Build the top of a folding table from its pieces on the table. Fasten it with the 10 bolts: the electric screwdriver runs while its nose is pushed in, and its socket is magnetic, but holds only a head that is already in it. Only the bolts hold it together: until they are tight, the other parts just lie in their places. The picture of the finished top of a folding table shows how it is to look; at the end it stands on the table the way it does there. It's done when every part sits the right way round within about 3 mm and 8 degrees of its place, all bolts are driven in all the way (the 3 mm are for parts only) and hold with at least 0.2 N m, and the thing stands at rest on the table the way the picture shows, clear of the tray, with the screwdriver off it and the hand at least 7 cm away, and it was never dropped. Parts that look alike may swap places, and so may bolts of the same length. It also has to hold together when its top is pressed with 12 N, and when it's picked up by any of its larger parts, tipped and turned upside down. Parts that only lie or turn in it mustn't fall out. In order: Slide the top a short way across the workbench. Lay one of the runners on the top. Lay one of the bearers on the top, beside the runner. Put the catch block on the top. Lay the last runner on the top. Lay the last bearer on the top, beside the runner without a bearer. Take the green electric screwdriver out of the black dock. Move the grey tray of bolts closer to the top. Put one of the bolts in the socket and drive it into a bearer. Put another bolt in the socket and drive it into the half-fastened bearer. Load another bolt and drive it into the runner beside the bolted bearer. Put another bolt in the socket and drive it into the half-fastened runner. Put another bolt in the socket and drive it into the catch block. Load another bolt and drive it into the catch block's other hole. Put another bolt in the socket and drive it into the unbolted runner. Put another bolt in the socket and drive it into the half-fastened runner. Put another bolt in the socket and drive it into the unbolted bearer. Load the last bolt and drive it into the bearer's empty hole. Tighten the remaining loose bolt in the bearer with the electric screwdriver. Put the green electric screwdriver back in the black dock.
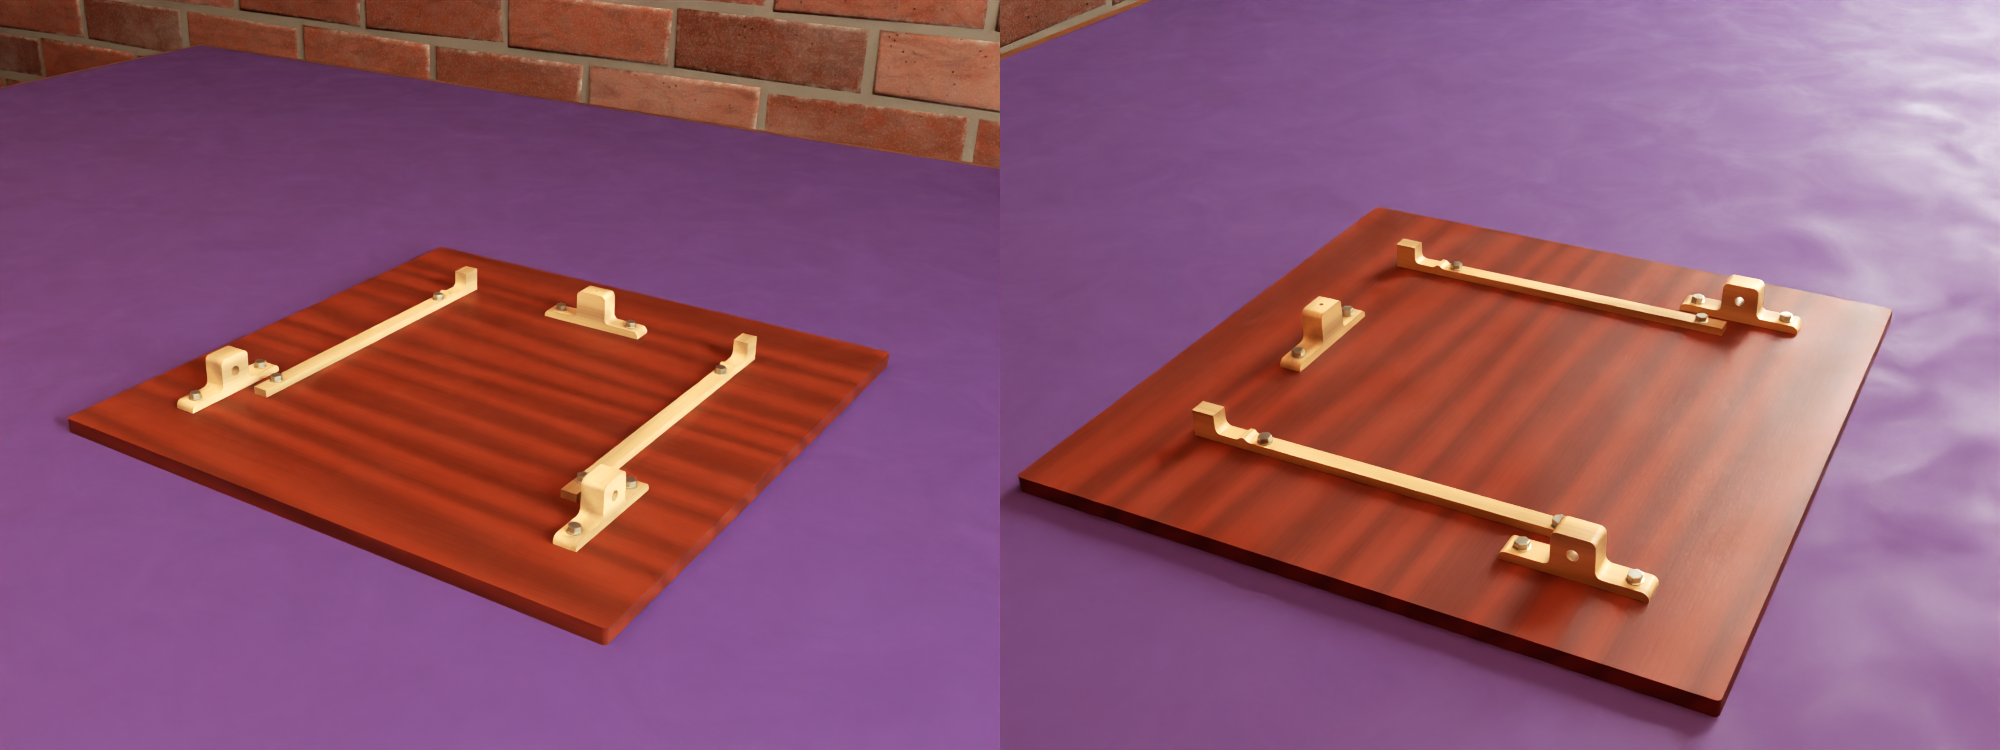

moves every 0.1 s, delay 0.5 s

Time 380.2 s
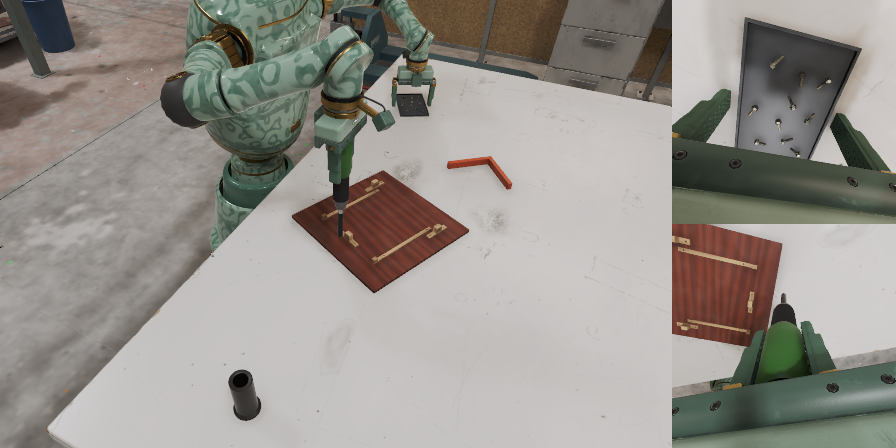C543 R502632426499600500455500410037e435602439 L564700616499600500600501503109e537629681

hold
hold
hold
hold
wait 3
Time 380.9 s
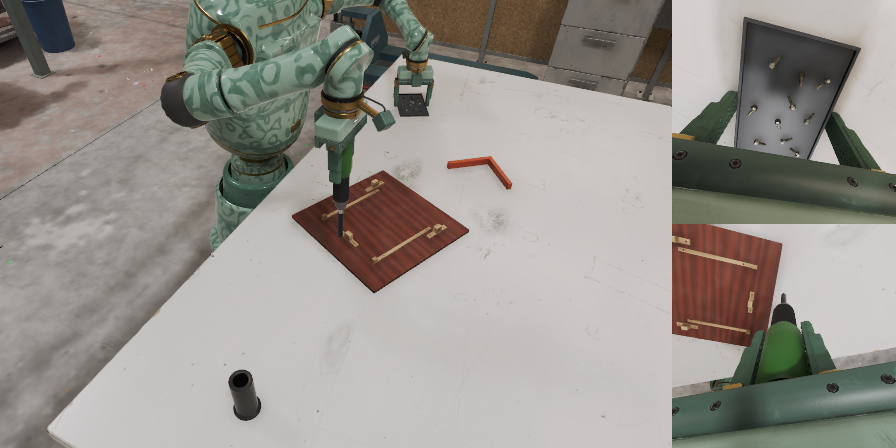C543 R502632426499600500455500410037e435602439 L564700616500600500600500503096e537629681

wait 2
L500498500
L500495500
L500489500
L499483499
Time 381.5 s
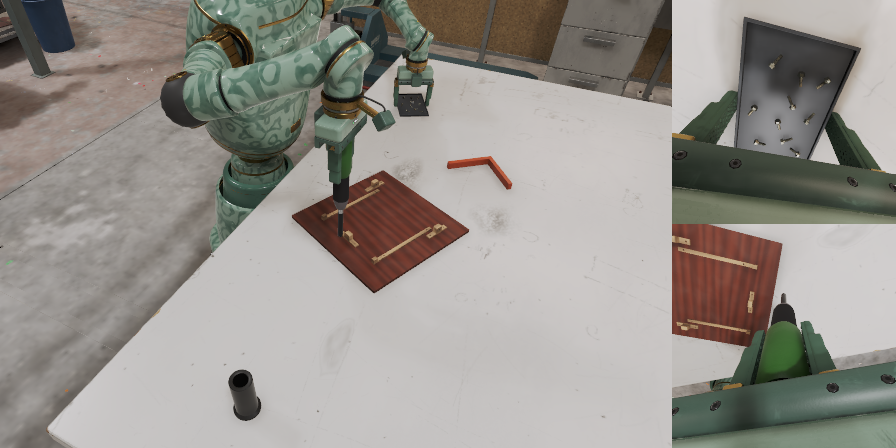C543 R502632426499600500455500410037e435602439 L564700616500600500600500503096e537629681

L497476495
L494475489
L491479482
L488484475
L485489468
L483494463
